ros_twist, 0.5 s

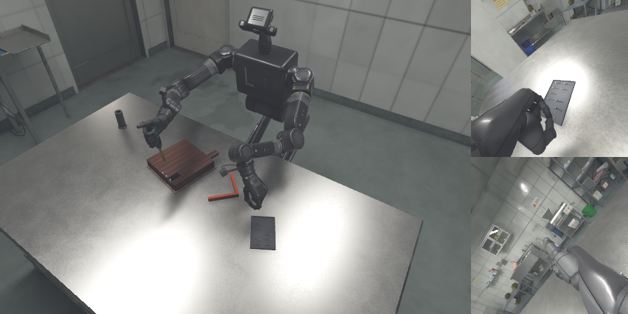R 776 -31 305, 52 85 1, 85 -52 -9, 0, tips 65 95 80, 22 48 74, 5 46 74, -12 44 73, -30 50 75. L 679 335 66, 10 -3 -99, -20 -98 1, 0, tips 18 -40 106, 19 -52 108, 7 -45 64, -10 -43 57, -21 -41 51. Base. Camera 1366 722 1059, -61 -41 -68, -57 82 1

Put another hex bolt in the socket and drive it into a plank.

right_twist: {linear: {x: 0.012, y: -0.048, z: 0.039}, angular: {x: 0.13, y: 0.16, z: -0.10}}
right_gripper: {position: 0.000}
right_thumb: {thumb_x: 0.000, thumb_y: 0.000, thumb_z: 0.000}
right_index: {index_x: 0.000, index_y: 0.000, index_z: 0.000}
right_middle: {middle_x: 0.000, middle_y: 0.000, middle_z: 0.000}
right_ring: {ring_x: 0.000, ring_y: 0.000, ring_z: 0.000}
right_little: {little_x: 0.000, little_y: 0.000, little_z: 0.000}
left_twist: {linear: {x: -0.010, y: -0.204, z: 0.030}, angular: {x: -0.15, y: -0.55, z: -0.19}}
left_gripper: {position: 0.000}
left_thumb: {thumb_x: 0.000, thumb_y: 0.000, thumb_z: 0.000}
left_index: {index_x: 0.000, index_y: 0.000, index_z: 0.000}
left_middle: {middle_x: 0.000, middle_y: 0.000, middle_z: 0.000}
left_ring: {ring_x: 0.000, ring_y: 0.000, ring_z: 0.000}
left_little: {little_x: 0.000, little_y: 0.000, little_z: 0.000}
cmd_vel: {linear: {x: 0.000, y: 0.000}, angular: {z: 0.000}}
